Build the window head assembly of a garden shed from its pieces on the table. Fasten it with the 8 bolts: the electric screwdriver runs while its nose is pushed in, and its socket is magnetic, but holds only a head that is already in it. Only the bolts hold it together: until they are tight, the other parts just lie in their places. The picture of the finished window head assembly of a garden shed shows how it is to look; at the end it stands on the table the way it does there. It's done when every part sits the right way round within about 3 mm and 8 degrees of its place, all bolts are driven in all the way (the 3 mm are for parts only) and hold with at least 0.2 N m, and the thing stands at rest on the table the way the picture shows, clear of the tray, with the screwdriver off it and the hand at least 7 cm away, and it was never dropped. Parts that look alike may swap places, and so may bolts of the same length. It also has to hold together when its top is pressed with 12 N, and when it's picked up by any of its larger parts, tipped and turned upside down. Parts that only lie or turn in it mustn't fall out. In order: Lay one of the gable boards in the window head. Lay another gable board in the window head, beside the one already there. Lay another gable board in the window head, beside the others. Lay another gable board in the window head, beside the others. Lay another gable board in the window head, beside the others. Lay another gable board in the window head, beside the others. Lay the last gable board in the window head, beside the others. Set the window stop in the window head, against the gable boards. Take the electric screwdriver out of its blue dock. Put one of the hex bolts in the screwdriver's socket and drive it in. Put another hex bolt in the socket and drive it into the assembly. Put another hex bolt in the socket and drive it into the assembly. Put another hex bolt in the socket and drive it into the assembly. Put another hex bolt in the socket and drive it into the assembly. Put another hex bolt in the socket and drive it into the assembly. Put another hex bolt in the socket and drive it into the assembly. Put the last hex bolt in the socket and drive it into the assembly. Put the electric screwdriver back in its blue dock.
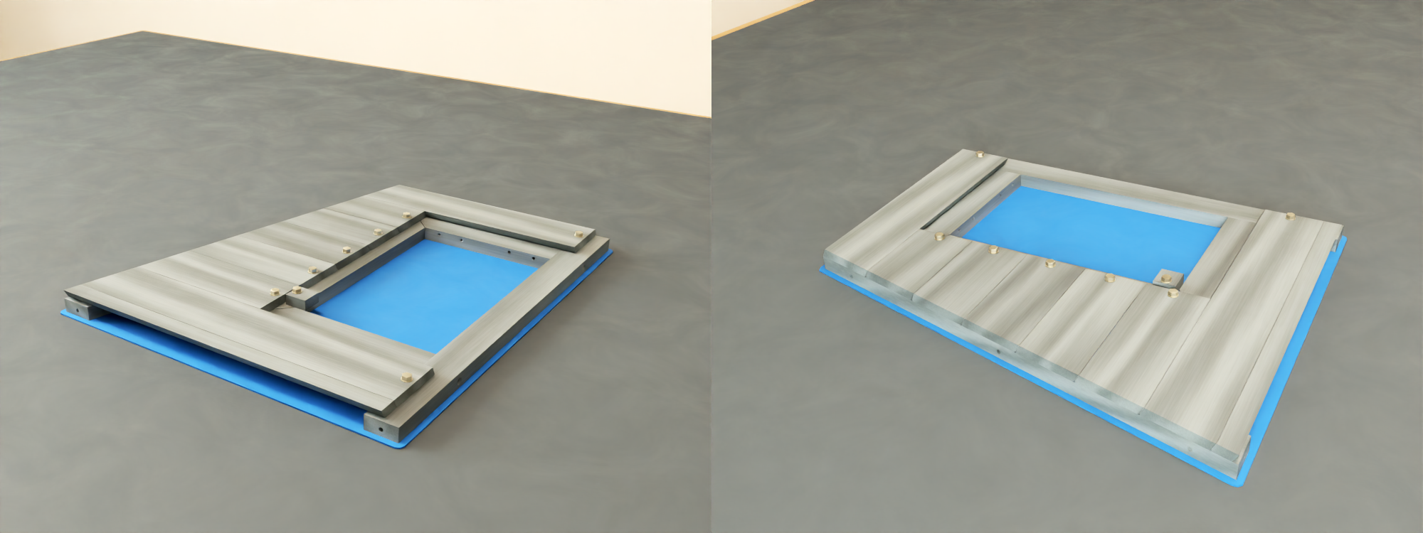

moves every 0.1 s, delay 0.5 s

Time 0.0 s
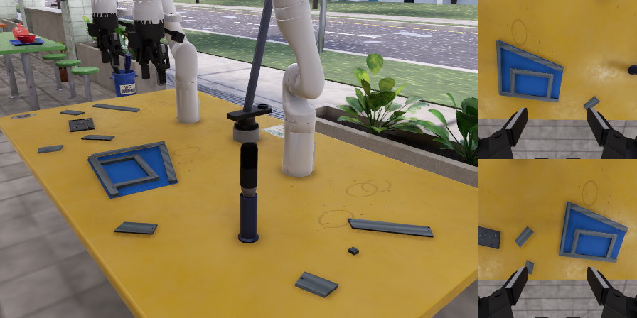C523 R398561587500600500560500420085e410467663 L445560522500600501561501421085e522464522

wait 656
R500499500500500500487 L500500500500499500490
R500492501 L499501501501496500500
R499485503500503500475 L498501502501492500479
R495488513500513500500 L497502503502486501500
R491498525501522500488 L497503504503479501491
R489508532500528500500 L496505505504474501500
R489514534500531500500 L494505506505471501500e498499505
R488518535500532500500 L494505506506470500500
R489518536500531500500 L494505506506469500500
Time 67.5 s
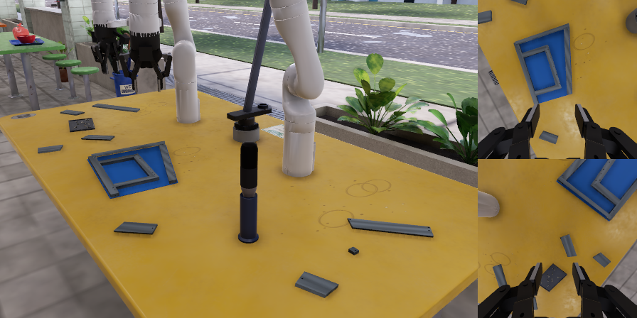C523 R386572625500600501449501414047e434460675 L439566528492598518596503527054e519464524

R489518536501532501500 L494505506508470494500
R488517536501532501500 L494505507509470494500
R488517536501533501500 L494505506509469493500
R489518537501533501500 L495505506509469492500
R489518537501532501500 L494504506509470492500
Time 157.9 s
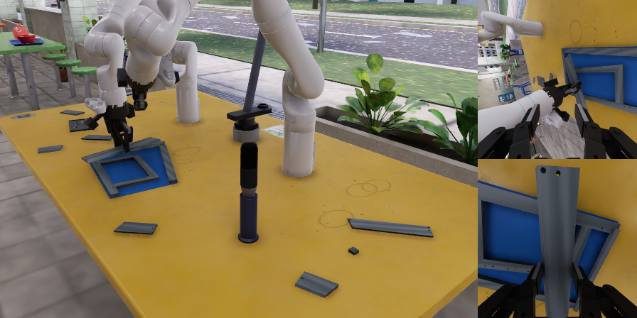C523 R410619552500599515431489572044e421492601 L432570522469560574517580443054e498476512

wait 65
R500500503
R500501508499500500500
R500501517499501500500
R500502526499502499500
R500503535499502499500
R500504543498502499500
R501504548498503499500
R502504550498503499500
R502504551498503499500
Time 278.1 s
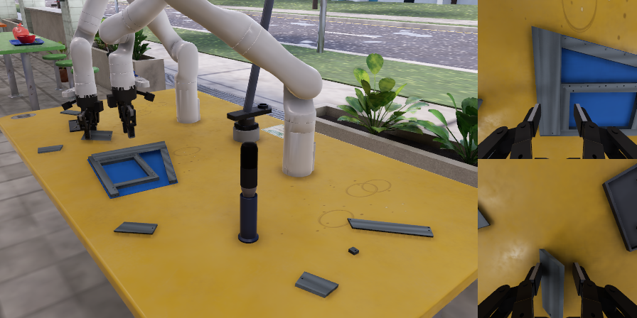C523 R362632619499600496511504599047e393481638 L411613572501600500549500413051e465500526

hold
hold
hold
hold
hold
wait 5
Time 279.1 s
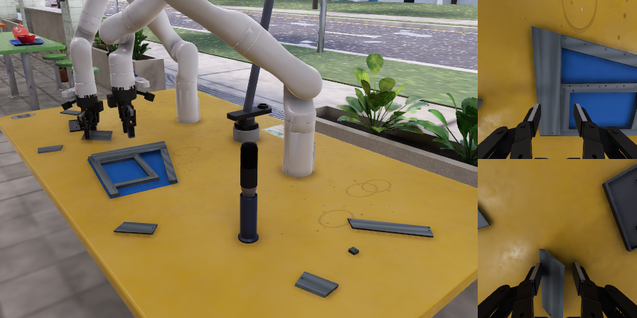C523 R362632619499600496511504599047e393481638 L411613572501600500549500413051e465500526

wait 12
R500502500
hold
hold
R500501500
hold
R500501500500500501500
hold
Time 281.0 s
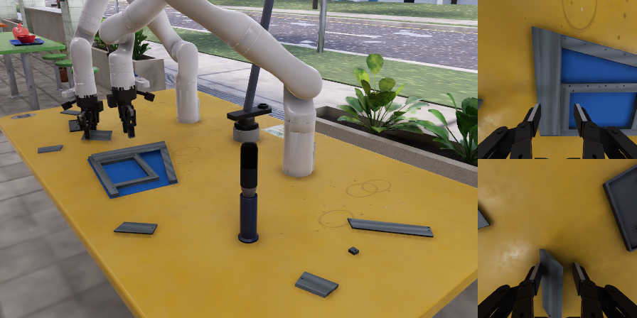C523 R362633619499600496511504599047e393482638 L411613572501600500549500413051e465500526

hold
hold
hold
hold
hold
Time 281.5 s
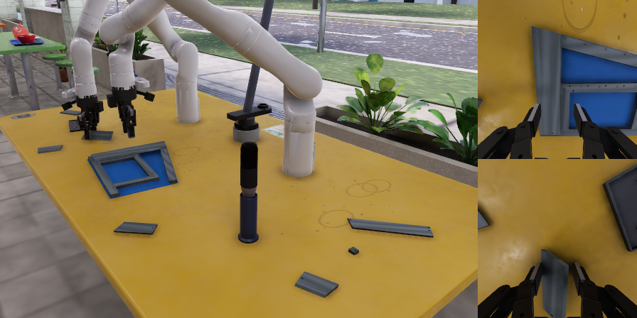C523 R362633619498600496511504599047e393482637 L411613572501600500549500413051e465500526

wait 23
R500501500500500500490
hold
hold
hold
hold
hold
hold
hold
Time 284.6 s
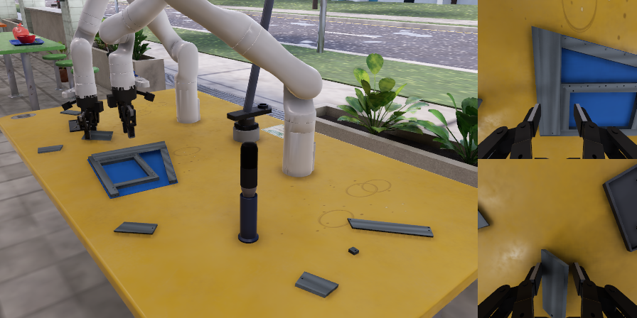C523 R362633619499600497512503599042e394482637 L411613572501600500549500413051e465500526

R501502499501500500500
R501502499503500499500
R501501498503500499500
hold
hold
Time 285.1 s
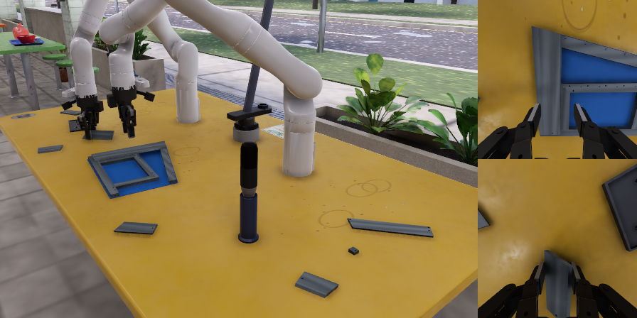C523 R362632619499600497511503599038e394482637 L411613572501600500549500413051e465500526

hold
R499500500500500500490
R499500500500500500490
R499500500500500500490
R500501500500500500474
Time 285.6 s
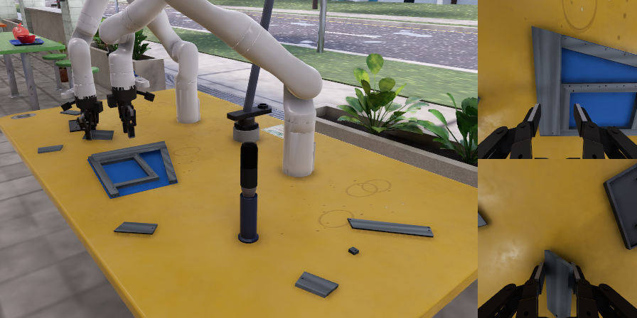C523 R363633619500600500511500599037e395482634 L411613572501600500549500413051e465500526

R500500500
hold
hold
hold
hold
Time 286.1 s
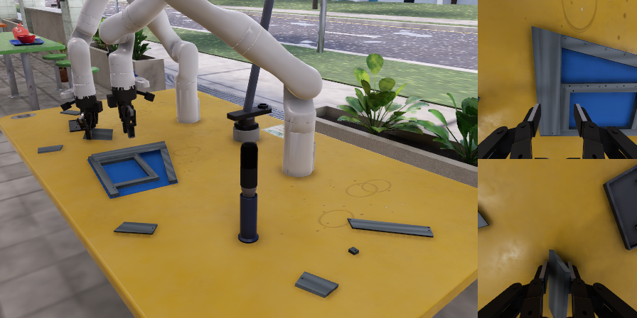C523 R362632618500600500511500599011e395482634 L411613572501600500549500413051e465500526

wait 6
R500496500 L500496500500500500503
R500489499 L499488500
R501479496499498499500 L495478500502496503500
R504470491497494496500 L490470500504491508500
R508468481494489492500 L484467499506486513500
R512473470490483488500 L480467500509483516500
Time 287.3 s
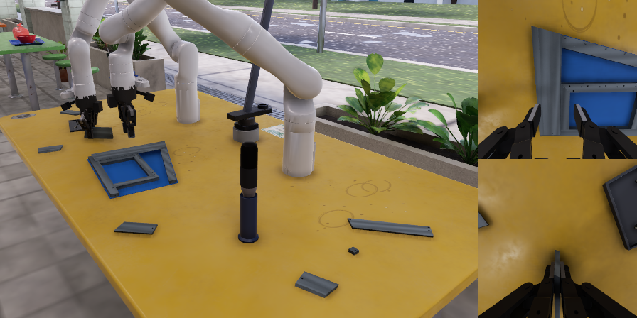C523 R362632618500600500511500599005e395482634 L411613572501600500549500413051e465500526

R516478463488479485500 L478471498511481516500
R516480461485478485500 L480474499512482515500
R517481460482477485500 L482476500512484513500
R518481458480477485500 L484480499510487511500
R520480456478477485500 L487484499509490509500
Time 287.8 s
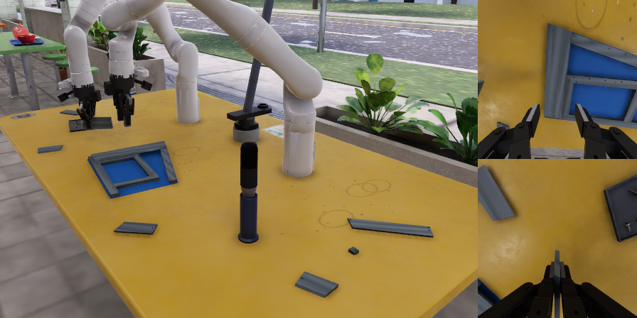C523 R365619612507600494500506600005e398477643 L406599572486599506560513421054e476489523

R520479456475478487500 L492489500507493506500
R519479457474480488500 L495492500504496504500
R516481461475482489500 L498497501
R515484465477485491500
R511487472481489493500 L499500500
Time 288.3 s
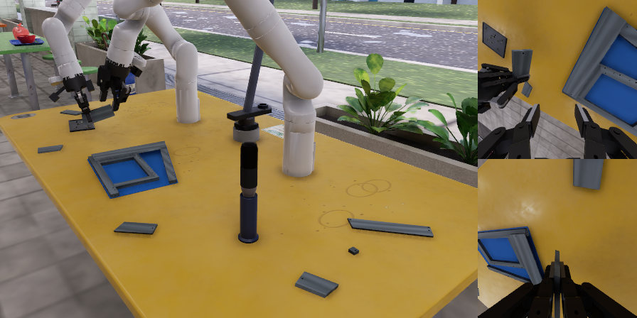C523 R374608591538589476465538585005e384484650 L396587571460590517574542447054e488480520

R509490478485492494500
R505493486489495496500
R504496491493497498500
hold
R501500498499500499500
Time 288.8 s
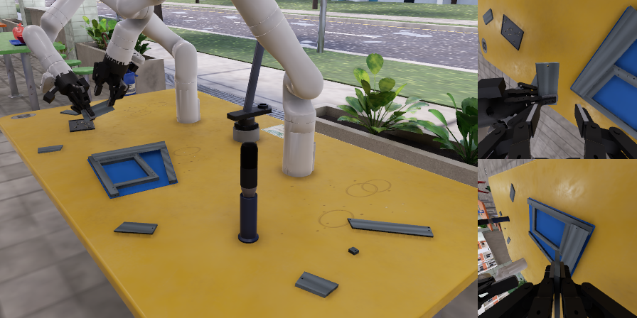C523 R383598571562567459451574546005e368498653 L394584571455587519574548453054e489479520

hold
hold
hold
hold
hold
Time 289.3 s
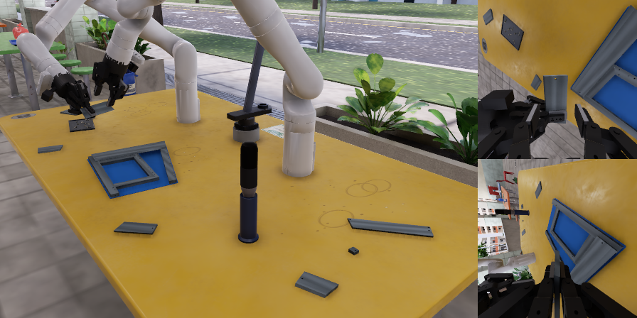C523 R385595565568558455451581532005e364503653 L394584571455587519574548453054e489479520

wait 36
L498503501
L496507502501499501500
L494513504
L492516504
L493513504
L494507502
L497503501
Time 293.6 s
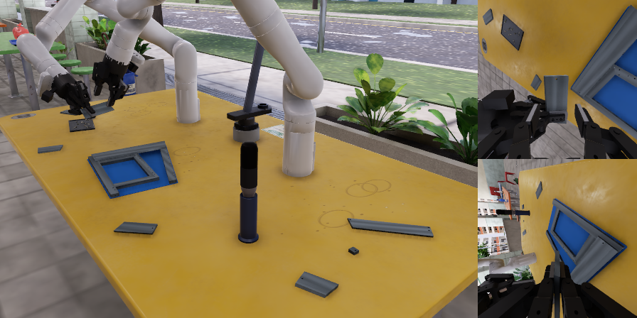C523 R385596565569557455452582532005e364503653 L393585572455587519574548453054e488480520

L499503501
L499502501
L499503501
L498502500
L499501501
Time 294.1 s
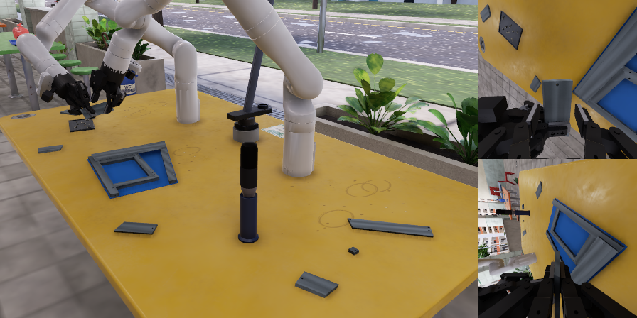C523 R385596565569557455452582532005e364503653 L390591573454587520574549454054e484483522

L499501500
L500501500
L500501500500500500496
L500500500
L500500500500500500492
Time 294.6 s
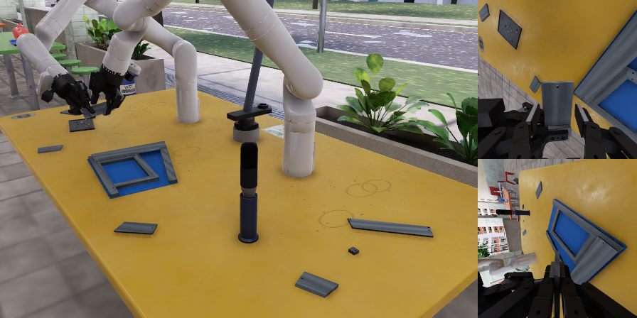C523 R385596565569557455452582532005e364503653 L389592574454587520574549454054e483483522

hold
L500500500501500500491
hold
hold
L500500500
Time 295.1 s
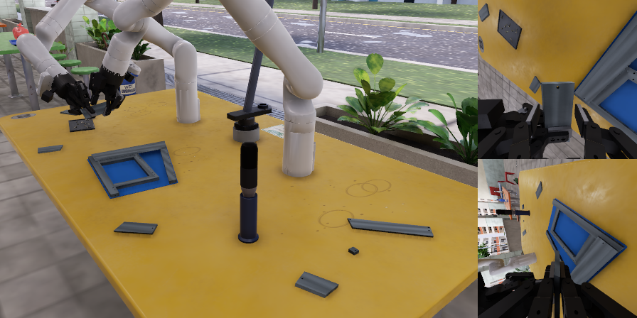C523 R385596565569557455452582532005e364503653 L389593574454587520574549454046e483483522

hold
hold
hold
hold
hold
hold
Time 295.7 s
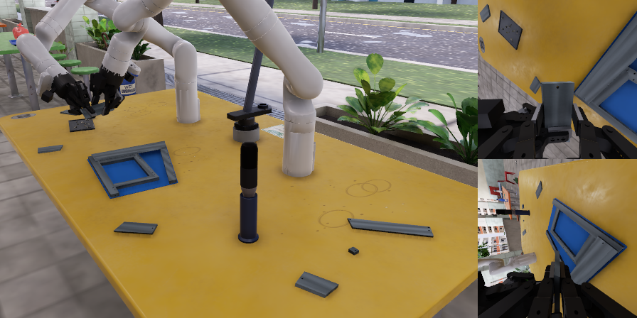C523 R385596565569557455452582532005e364503653 L389593574454587520574550454043e483483521

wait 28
R500500500500500501514
R500500500500500501504
hold
hold
hold
hold
hold
hold
hold
hold
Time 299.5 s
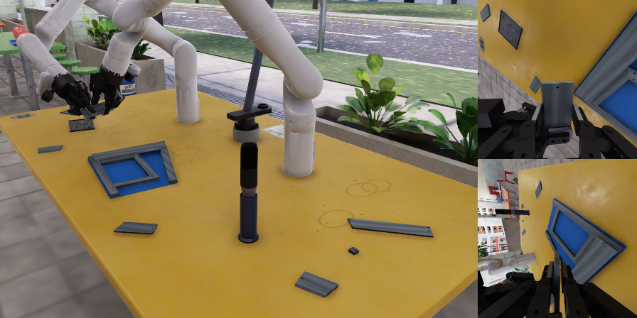C523 R385596565568558455451582532010e365503653 L389592574454587520574550455043e483483521

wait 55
R500500500500500500510
hold
hold
hold
hold
hold
R499499501
R496497503
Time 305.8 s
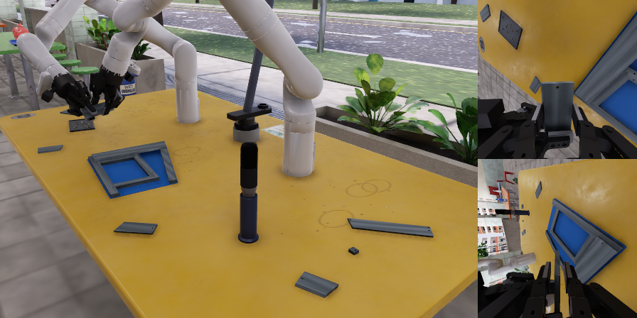C523 R385596565568558455451582532020e365503653 L389593574454587520574550455043e483483521

R491493506
R484488512
R477485517502501500500
R472486526504503500500
R472488533507503500509 L500500500500499500500
R471496540510505501500 L502501500501496498500
R475503542513507502518 L504503500503493497500
R478510545515509502500 L507505499506488495500
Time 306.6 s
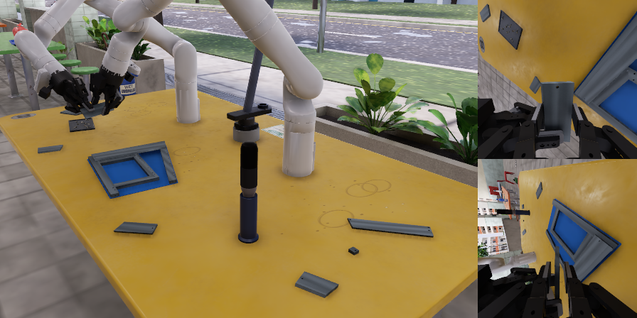C523 R380592569568558455451581532020e365501657 L389593574454587520574550455043e483483521

R481512546515509502508 L511508499509482492500
R480514547515510503500 L513510499510476490500
R480513545514510504500 L515512499511473488500
R480513545514510504500 L516512500512471487500
R480514544514511504500 L516512499511470487500
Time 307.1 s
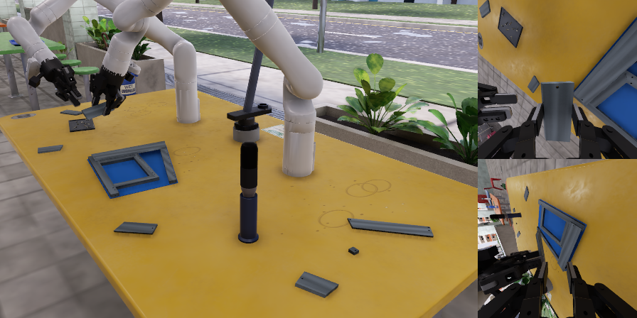C523 R366589589562567459454573550038e369496664 L390593574456587520579548462043e483483523

R480513544514511504500 L517512500510470488500
R481513545514512504500 L517513499509469488500
R480512545513512505500 L517513499509469488500
R480512545513512505500 L517513499508469487500
R480513545512512505500 L517512499507469488500
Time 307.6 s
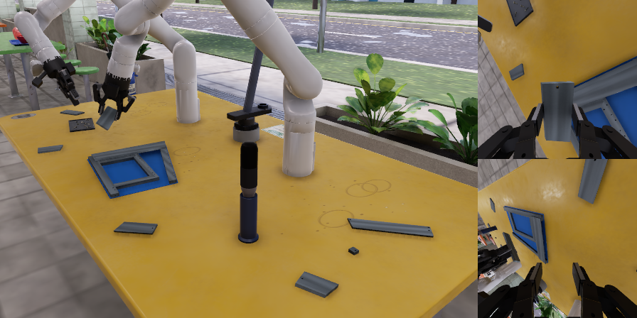C523 R355597613551579468463554575047e373490669 L398599573465592519594533513043e483482528

R480513545512513506500 L517512499506468488500
R480512545511513507500 L517513498505468488500
R481512544511513507500 L516512498505468488500
R480512544510513507500 L517512499504469488500
R481512543510513507500 L517512499503469489500
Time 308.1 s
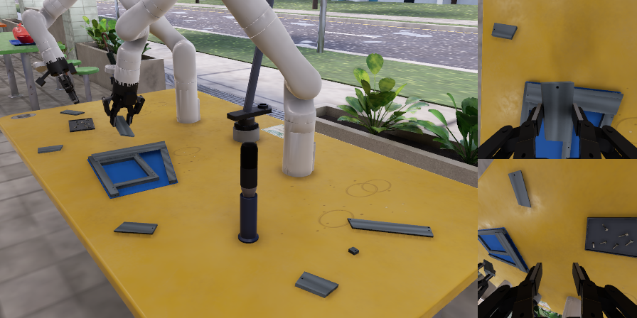C523 R345604637539589478480532593047e376487671 L407606573476596517574506567043e482482534

R481511544509513507500 L517512499502470489500e497502519
R481511542509513507500 L516512498501470489500
R480512544509514508500 L515511499500470489500
R480513543508514508500 L515511499500470489500
R481513544507514508500 L512514499499475491500
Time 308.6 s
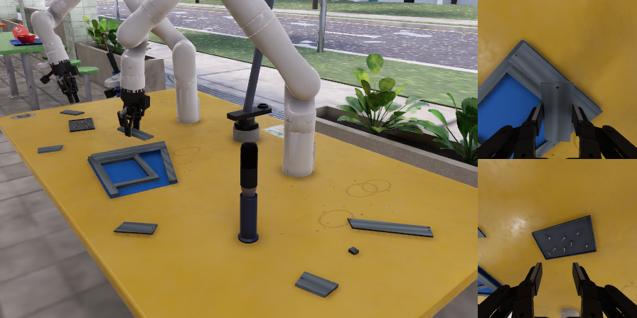C523 R334610662524596488501512599047e377486674 L416612572488598516522487597043e481483541

R482514540506512508500 L510519499499481493500
R486517531505509506500 L507519500500489496500
R491520519504506504500 L502515500500495499500
R496520509502503503500 L500509500
R499516502
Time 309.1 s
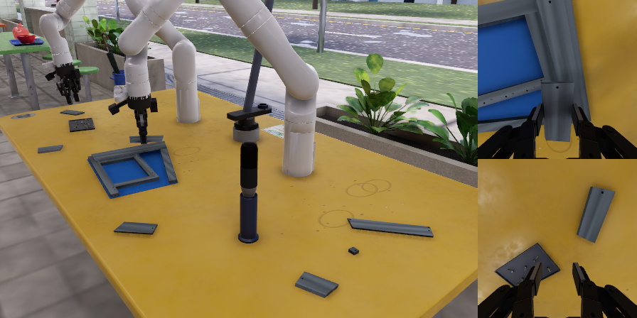C523 R324617685509600499526499597047e376487677 L424619571499599514464487592043e478485549

R500509500
hold
L500500500
hold
hold
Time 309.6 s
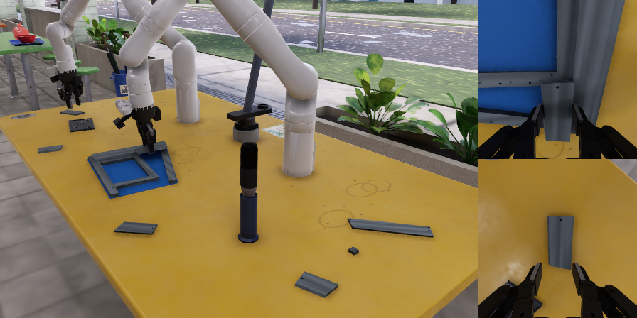C523 R319626698502600504539495592047e372492678 L426627571503599514450490586043e475488551

hold
hold
hold
hold
hold
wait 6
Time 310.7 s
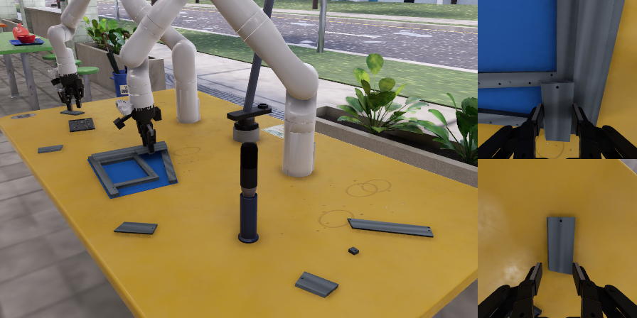C523 R319628697501600505538495592047e371492678 L426626571502599514451489586043e475488551

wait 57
L500502500502500501500
L500503500504501503500
L500503500
L500501501502500502500
L500500501
L501501499501500501500
L500501500
L500501500501500501500
L500502500
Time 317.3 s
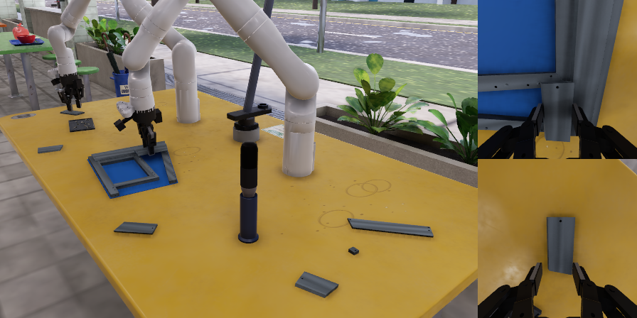C523 R319628697501600505538495592047e371492678 L426627571499598517452484586043e475488548

L500502500501500500500
L500502501501500500500
L500502500
L501503500
L500502500
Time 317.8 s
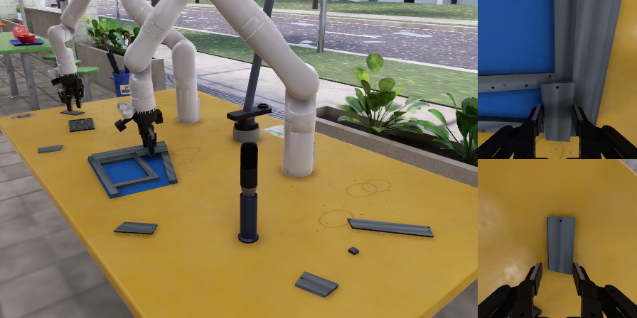C523 R319628697501600505538495592047e371492678 L426628571498598519452482586043e475488546

hold
L500501500500500500514
L500501500500500500503
L500501500500500500508
hold
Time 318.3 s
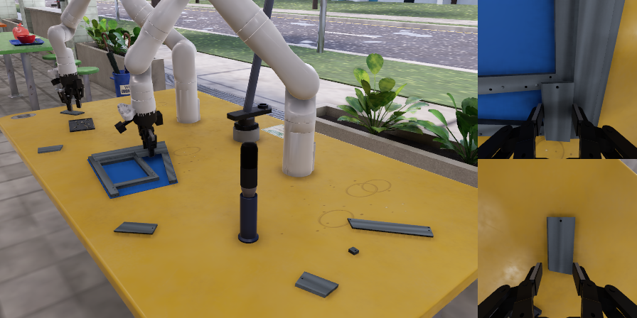C523 R319628697501600505538495592047e371492678 L426629571498598520452482586043e474488545

hold
hold
hold
L500499500499500500500
L500499500497500500500
L500498501497500500500
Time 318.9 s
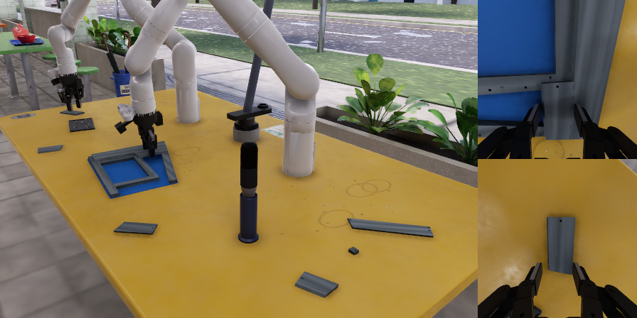C523 R319628697501600505538495592047e371492678 L426629571498598520452481586051e474489545

L500498500496500499500
L500498499495500499500
L501497501493500499500
L501496500491500499500
L501495500490500499500
L503498494492500500500
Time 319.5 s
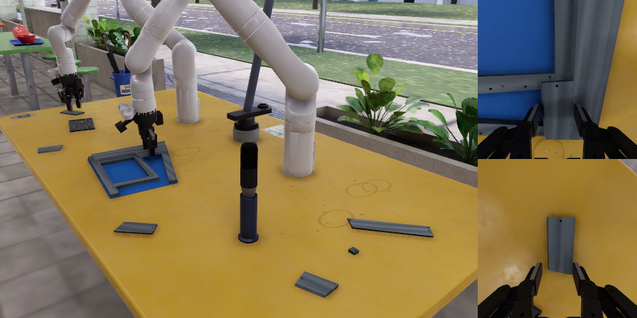C523 R319628697501600505538495592047e371492678 L426629571498599516452485586051e475488549

L505501490495500500500
L505505491
L502506497499500500500
hold
hold
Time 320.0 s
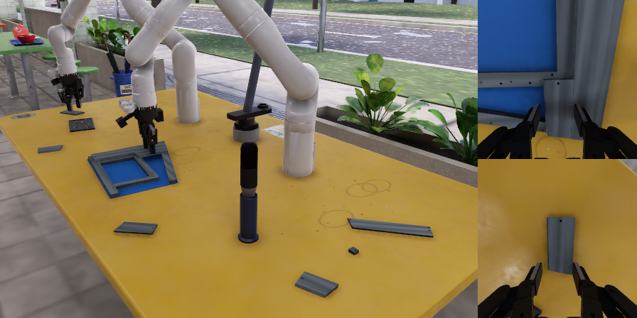C523 R319628697501600504538495592047e371492678 L427627571500600503452498587051e478488561

L500498500
L500493500
L499486501
L499483502
L500486502
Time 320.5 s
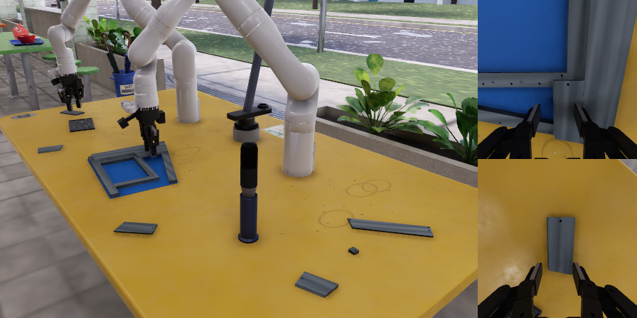C523 R319627697501600504538495592047e371492678 L428629568499600500451500587052e478488562

L500491501
L499495500
hold
hold
hold
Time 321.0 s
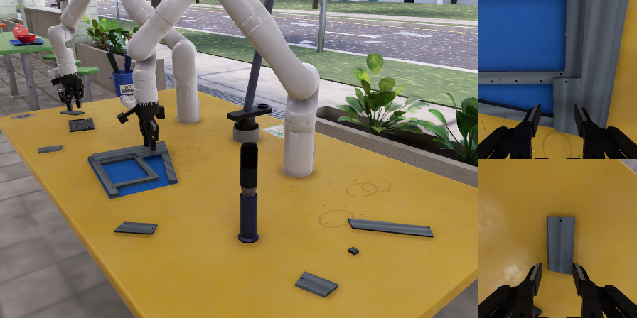C523 R319628697501600505538495592047e371492678 L428623569499600499451500587051e481485561

hold
hold
hold
hold
hold
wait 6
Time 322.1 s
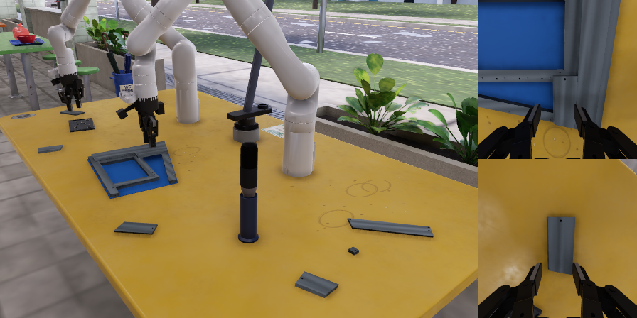C523 R319628697501600505538495592047e371492678 L428621569499600499451500587051e482484561

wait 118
R500503499
R501507499
R501509499500501500500
R501507500
R500504500
R500503500
R500502500
R500502500
R501503500
hold
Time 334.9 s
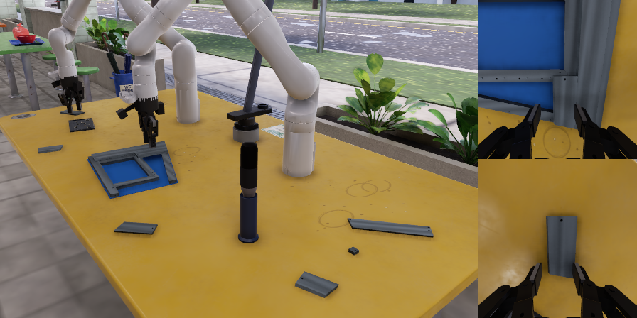C523 R319631697501600505539495592047e370494678 L428621569499600499451500587051e482484561

R501502501
R501503502
R501503502
R501503501
R500502500
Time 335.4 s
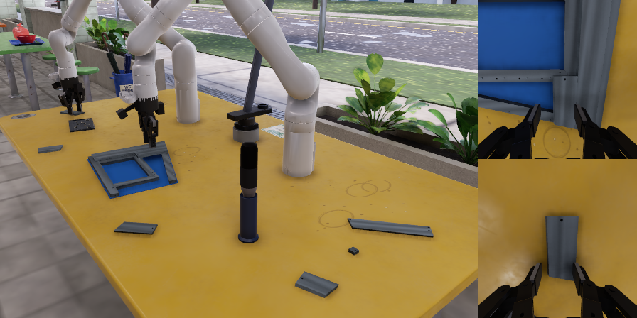C523 R319632697501600505539495592047e369494678 L428621569499600499451500587051e482484561

hold
hold
hold
hold
hold
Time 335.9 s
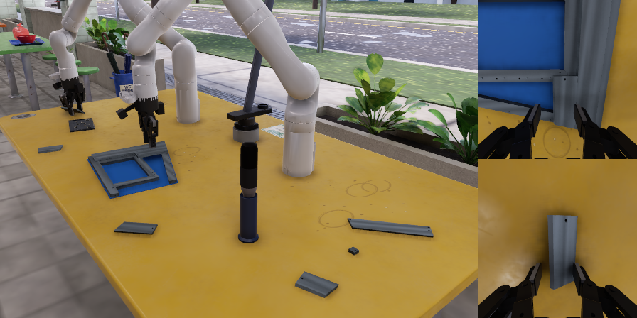C523 R320632698501600505539495592048e369494679 L428621569499600499451500587051e482484561

hold
hold
hold
hold
hold
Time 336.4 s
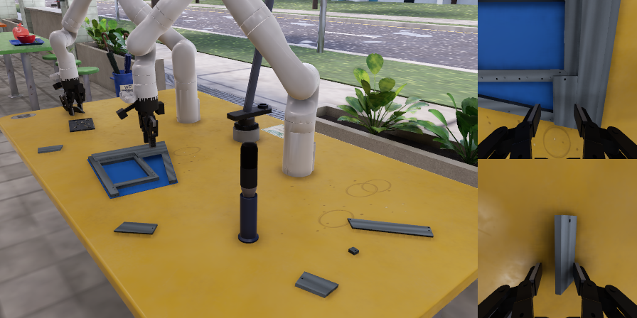C523 R320633698501600505539495592048e369495679 L428621569499600499451500587051e482484561

hold
hold
hold
hold
hold
hold
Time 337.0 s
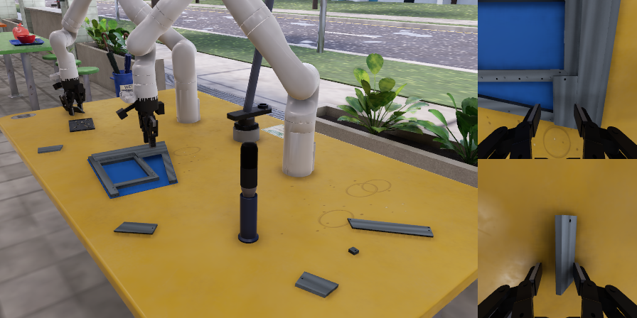C523 R320633698501600505539495592048e369495679 L428621569499600499451500587051e482484561

hold
hold
hold
hold
hold
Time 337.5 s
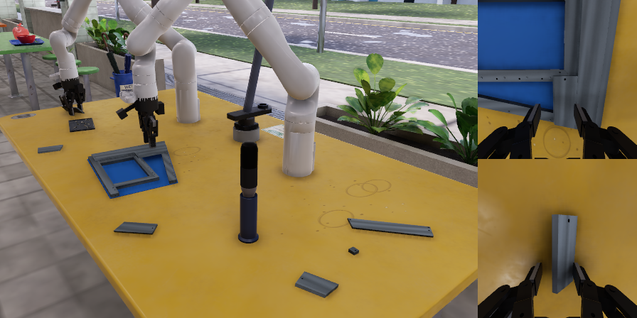C523 R319633698501600505539495592047e369495679 L428621569499600499451500587051e482484561

hold
hold
hold
hold
hold
